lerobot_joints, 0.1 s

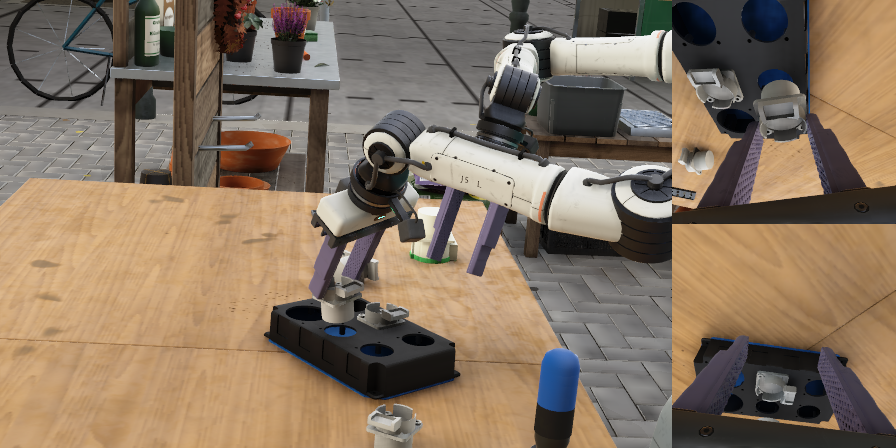R joints 83 31 -91 111 69 -73 45, 466 -37 879, 28 22 -94, -61 80 1, 73. L joints 66 24 -57 63 80 -73 -21, 643 93 881, 22 -49 -84, 78 61 -15, 46. Torso joints 345. Base. Camera 690 1506 1363, -3 -96 -27, -100 1 6
{"right_j1.pos": 82.8, "right_j2.pos": 31.4, "right_j3.pos": -90.9, "right_j4.pos": 111.1, "right_j5.pos": 68.5, "right_j6.pos": -72.6, "right_j7.pos": 45.2, "right_grip.pos": 57, "left_j1.pos": 66.4, "left_j2.pos": 24.3, "left_j3.pos": -57.1, "left_j4.pos": 62.7, "left_j5.pos": 79.9, "left_j6.pos": -72.7, "left_j7.pos": -21.2, "left_grip.pos": 36, "t1.pos": 344.8, "forward.pos": 0.0, "left.pos": 0.0, "turn_left.pos": 0.0}

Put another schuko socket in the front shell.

{"right_j1.pos": 82.8, "right_j2.pos": 31.4, "right_j3.pos": -90.9, "right_j4.pos": 111.2, "right_j5.pos": 68.5, "right_j6.pos": -72.6, "right_j7.pos": 45.2, "right_grip.pos": 57, "left_j1.pos": 65.0, "left_j2.pos": 23.6, "left_j3.pos": -57.2, "left_j4.pos": 63.0, "left_j5.pos": 79.5, "left_j6.pos": -71.3, "left_j7.pos": -21.7, "left_grip.pos": 28, "t1.pos": 344.8, "forward.pos": 0.0, "left.pos": 0.0, "turn_left.pos": 0.0}
